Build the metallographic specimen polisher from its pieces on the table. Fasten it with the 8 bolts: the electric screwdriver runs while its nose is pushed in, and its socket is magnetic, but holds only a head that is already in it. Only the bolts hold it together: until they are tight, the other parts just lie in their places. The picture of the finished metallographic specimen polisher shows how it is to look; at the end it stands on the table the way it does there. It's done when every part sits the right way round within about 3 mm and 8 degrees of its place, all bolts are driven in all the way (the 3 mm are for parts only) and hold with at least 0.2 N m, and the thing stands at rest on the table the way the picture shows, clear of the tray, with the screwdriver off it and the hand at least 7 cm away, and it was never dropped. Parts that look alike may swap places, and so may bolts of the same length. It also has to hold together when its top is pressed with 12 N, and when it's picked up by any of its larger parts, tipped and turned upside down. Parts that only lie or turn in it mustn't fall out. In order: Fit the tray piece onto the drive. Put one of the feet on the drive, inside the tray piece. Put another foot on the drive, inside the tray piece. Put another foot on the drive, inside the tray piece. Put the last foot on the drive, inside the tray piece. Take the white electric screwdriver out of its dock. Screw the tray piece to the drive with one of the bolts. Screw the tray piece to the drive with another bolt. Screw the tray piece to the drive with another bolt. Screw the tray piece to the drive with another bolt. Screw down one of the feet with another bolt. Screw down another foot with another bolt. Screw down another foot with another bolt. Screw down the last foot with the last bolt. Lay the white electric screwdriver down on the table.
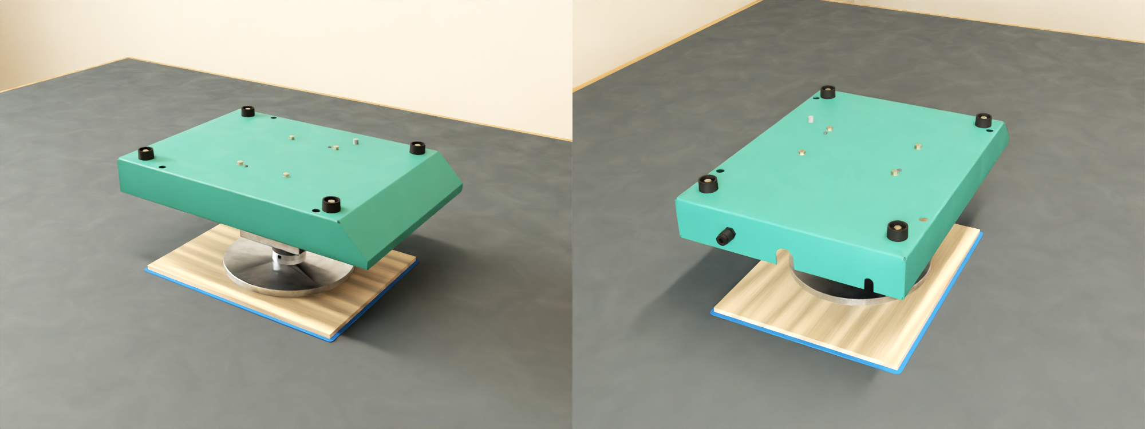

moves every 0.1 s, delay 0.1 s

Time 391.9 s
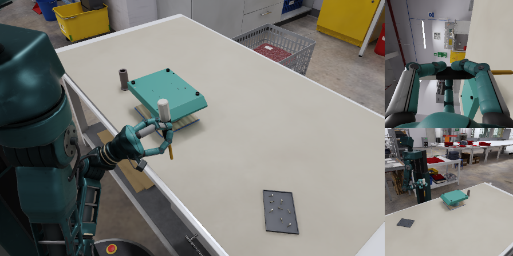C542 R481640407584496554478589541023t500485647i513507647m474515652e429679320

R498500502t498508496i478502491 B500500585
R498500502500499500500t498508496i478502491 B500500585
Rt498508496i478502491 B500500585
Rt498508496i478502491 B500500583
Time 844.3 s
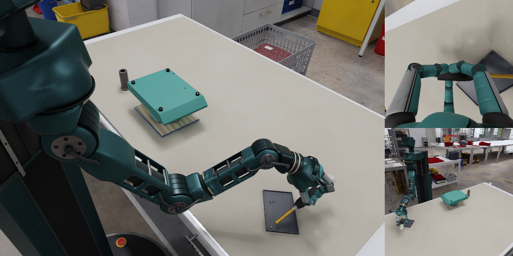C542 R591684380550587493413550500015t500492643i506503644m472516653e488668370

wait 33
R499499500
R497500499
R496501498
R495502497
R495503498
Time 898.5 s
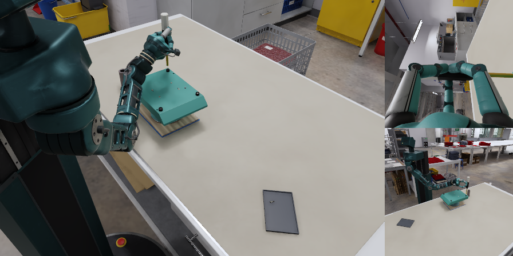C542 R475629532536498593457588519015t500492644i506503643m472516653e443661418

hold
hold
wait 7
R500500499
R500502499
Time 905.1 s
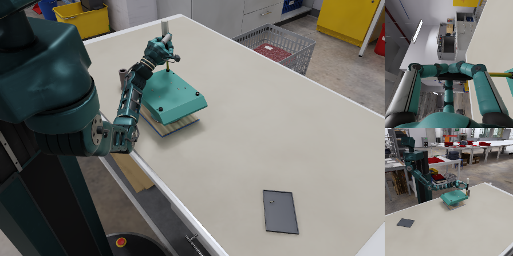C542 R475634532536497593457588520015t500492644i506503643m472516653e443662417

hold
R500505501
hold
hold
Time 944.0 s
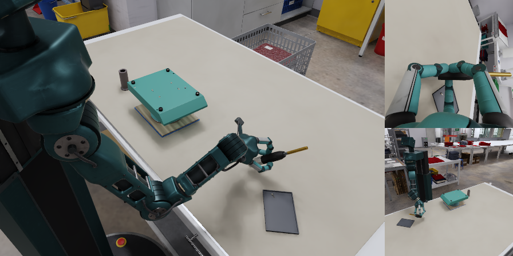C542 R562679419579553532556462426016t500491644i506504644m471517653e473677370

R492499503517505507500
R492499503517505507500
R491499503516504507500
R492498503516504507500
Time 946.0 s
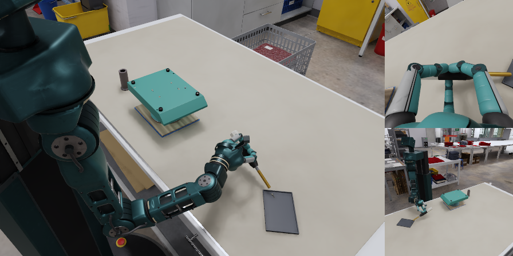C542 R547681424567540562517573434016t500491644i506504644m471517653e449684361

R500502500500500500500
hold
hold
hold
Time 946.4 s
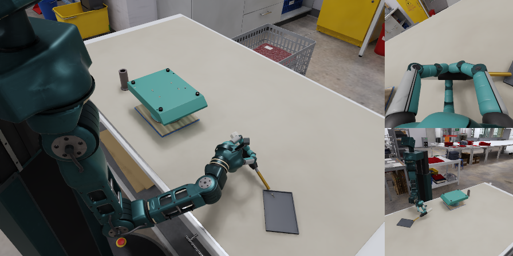C542 R548682424567540562517574434016t500491644i506504644m471517653e449684361

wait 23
R500499500500501500500
R502499501500502500500
R504499502500504500500
R507498504500507499500
R508498505500509498500
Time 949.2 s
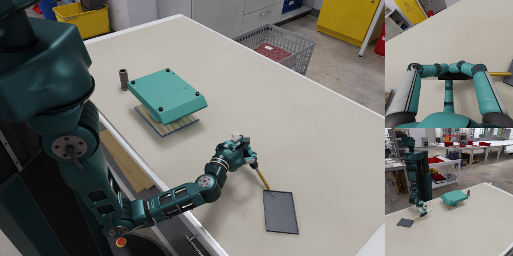C542 R549682425569540560514574434016t500491644i506504644m471517653e448684361

R508499505500510498500
R507500504501509499500
R505500502501506499500
R503499501500504499500
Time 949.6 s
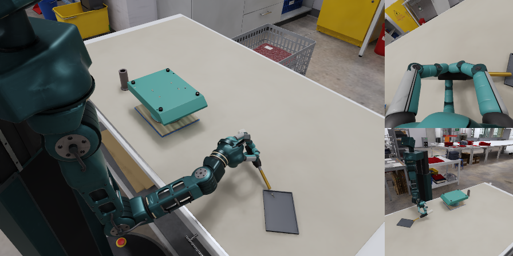C542 R553682426578539550507574433016t500491644i506504644m471517653e448684362

hold
hold
R500499499
hold
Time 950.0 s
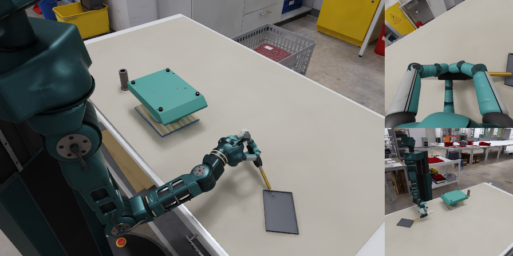C542 R553682427580538547505574433016t500491644i506504644m471517653e448684362

hold
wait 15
R500500498
R501500496
R502502495
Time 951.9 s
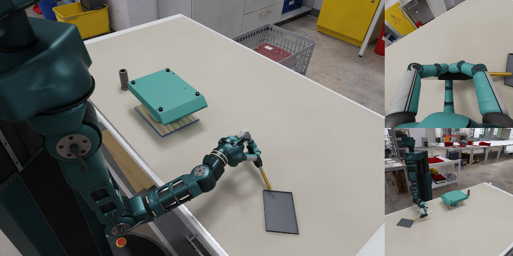C542 R554682426580538547505574433016t500491644i506504644m471517653e448684362

R503503496
R502503498
R501503499
R500502499
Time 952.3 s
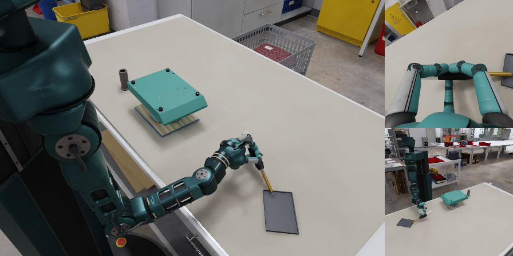C542 R555684425580538547505574433016t500491644i506504644m471517653e449684362

R500500498
R500500497
R500500497
R500500497
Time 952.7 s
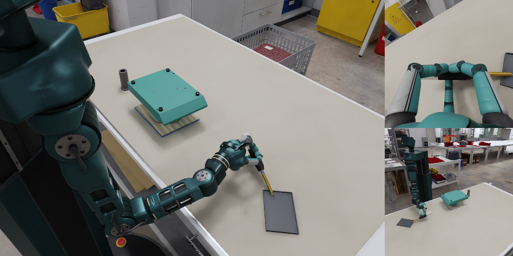C542 R555684424580538547505574433016t500491644i506504644m471517653e448684362

R501499496
R502499493
R503499491
R504500488
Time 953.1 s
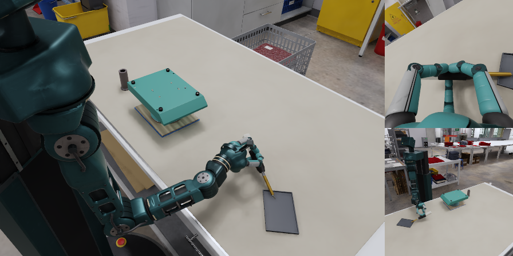C542 R556684422580538547505574433016t500491644i506504644m471517653e448684362

R504500487
R504499487
R504499488
R504499487
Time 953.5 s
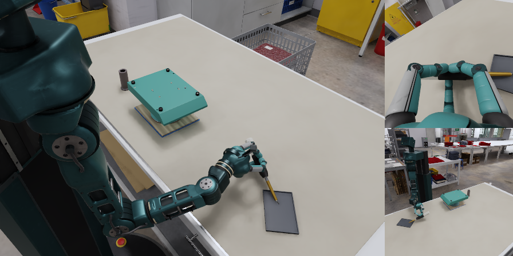C542 R557685417580538547505574433016t500491644i506504644m471517653e449684361

R505500487
R505500487
R505499486
R504499486
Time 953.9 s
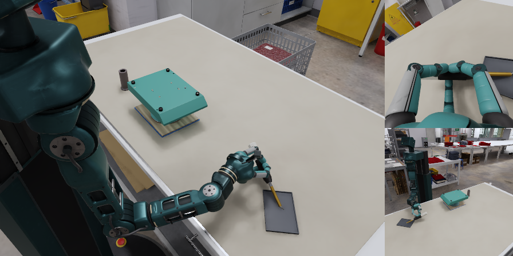C542 R559685411580538547505574433016t500491644i506504644m471517653e450684361

R504499486
R504500486
R504500487
R504500487
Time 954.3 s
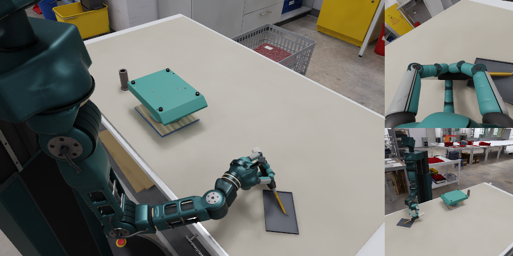C542 R561685405580538547505574433016t500491644i506504644m471517653e451684360

R504499487
R504499487
R504499487
R504499488
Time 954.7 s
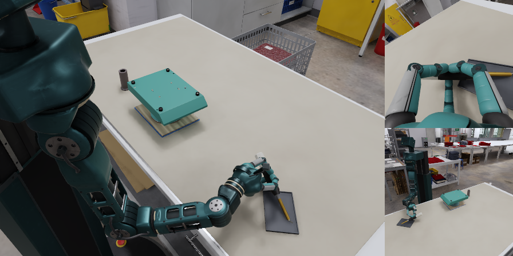C542 R563685400580538547505574433016t500491644i506504644m471517653e453683359

R504499488
R504499490
R503499493
R502500496
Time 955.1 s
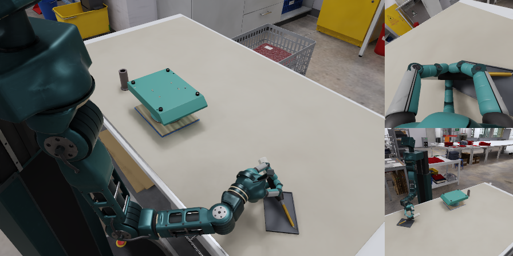C542 R565685395580538547505574433016t500491644i506504644m471517653e454683358

R501499497
R500499498
R500499498
R500499498
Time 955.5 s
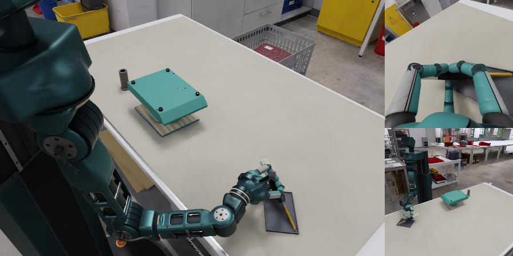C542 R566685393580538547505574433016t500491644i506504644m471517653e455683358

R501498498
hold
R501499498
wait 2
R500499499
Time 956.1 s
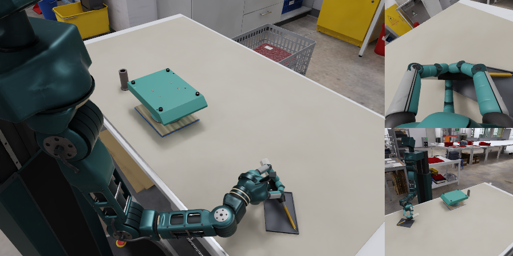C542 R566684393579538547505574433016t500491644i506504644m471517653e455683358

R500498500
R500497502498498504500
R501496503496496509500
R501495503495494512500
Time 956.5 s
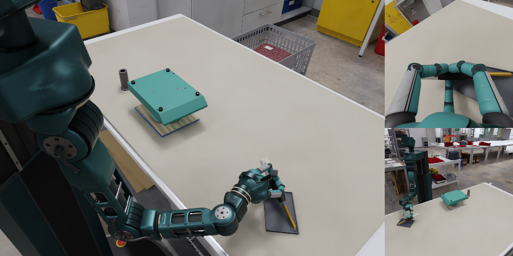C542 R566684393577542548503573432016t500491644i506504644m471517653e456683358

R501496503495494513500
R501497504495494513500
R501497504495494513500
R501496504495494513500
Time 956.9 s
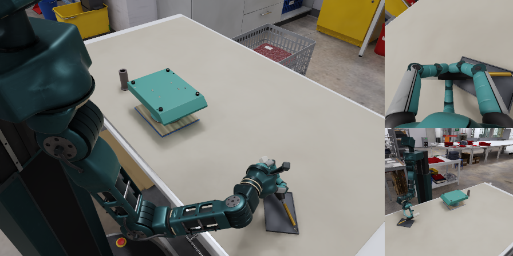C542 R566683395563559550496567426016t500491644i506504644m471517653e465681357

R501496504495495512500
R500497503497496509500
hold
hold
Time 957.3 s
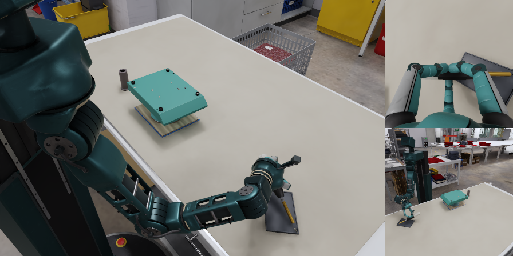C542 R566683397549571551491562422016t500491644i506504644m471517653e475677357

hold
R500499500
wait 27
R500499499
R500500497
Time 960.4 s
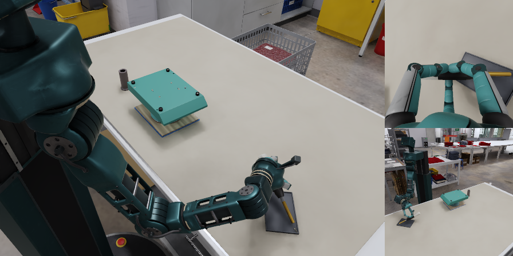C542 R566683397549571551491562422016t500491644i506504644m471517653e475677357

R500501495
R500502495
R500503497
R500503499
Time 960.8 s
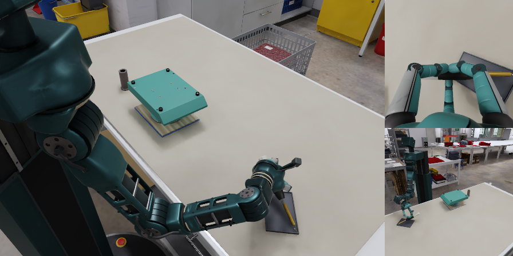C542 R567683395549571551491562422016t500491644i506504644m471517653e475677356

R500503499
R500501498
R500500498
R501499498
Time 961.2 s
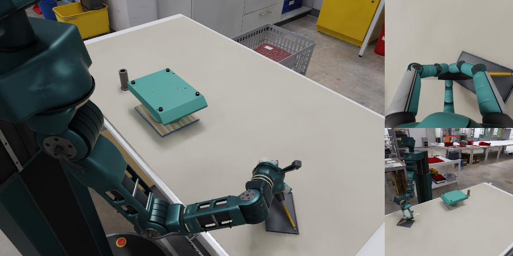C542 R567685395549571551491562422016t500491644i506504644m471517653e475677356

R501499498
R501499498
R500499498
R500499498
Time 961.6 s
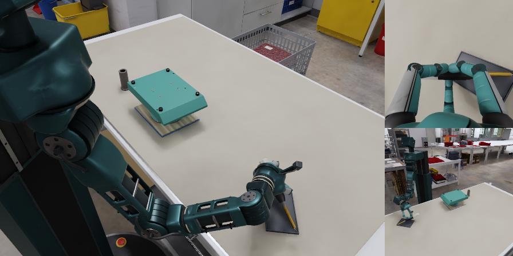C542 R567685394549571551491562422016t500491644i506504644m471517653e475677356

R500499498i488493491
R501499498
R501498498
R501498498
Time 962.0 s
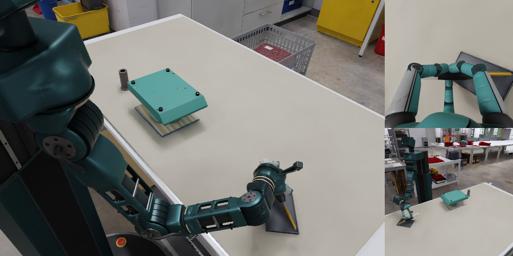C542 R567685394549571551491562422016t500491644i506504644m471517653e475677356

hold
hold
R500498499
R500497500
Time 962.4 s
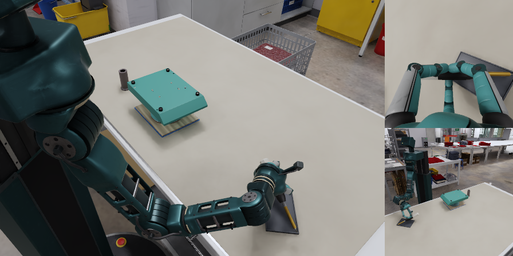C542 R567684393549571551491562422016t500491644i506504644m471517653e475677356

R500497502498499503500
R500496505496496509500
R501496508494493514500
R501496508494492515500
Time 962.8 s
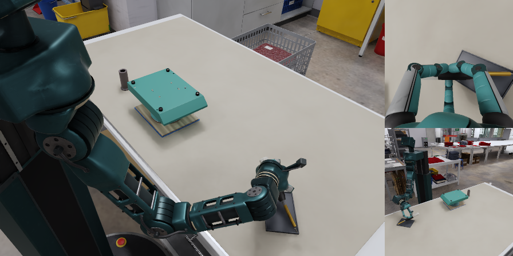C542 R567684395541577550489558419016t500491644i506504644m471517653e479675356

R501496506495494513500
R500497503
hold
R499498500500500500500
